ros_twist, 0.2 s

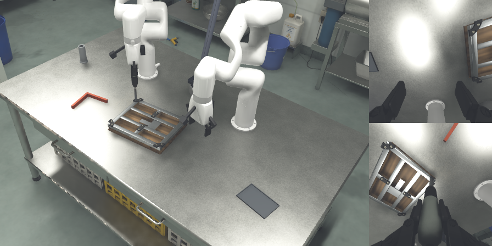R 320 -159 994, 1 0 -100, -67 -74 -1, 31. L 401 301 950, 1 0 -100, -18 -98 0, 89. Camera 1370 960 1989, -60 -46 -66, -63 78 3

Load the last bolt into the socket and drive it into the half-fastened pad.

right_twist: {linear: {x: -0.004, y: -0.001, z: 0.021}, angular: {x: 0.00, y: 0.00, z: 0.00}}
right_gripper: {position: 0.000}
left_twist: {linear: {x: 0.000, y: 0.000, z: 0.000}, angular: {x: 0.00, y: 0.00, z: 0.00}}
left_gripper: {position: 0.089}
